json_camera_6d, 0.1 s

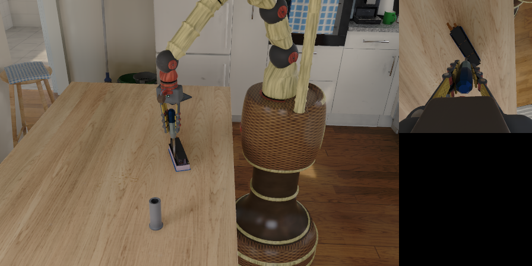R -108 -25 1596, 3 85 53, 96 12 -25, 29. Base. Camera 944, 1 -87 -49
{"arm": {"position": [-0.108, -0.025, 1.596], "rotation": [0.274, -0.517, 0.811, 0.961, 0.119, -0.249], "gripper": 0.029}, "base": [0.000, 0.000, 0.000]}

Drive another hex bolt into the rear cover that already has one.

{"arm": {"position": [-0.106, -0.026, 1.596], "rotation": [0.274, -0.528, 0.804, 0.961, 0.121, -0.248], "gripper": 0.015}, "base": [0.000, 0.000, 0.000]}
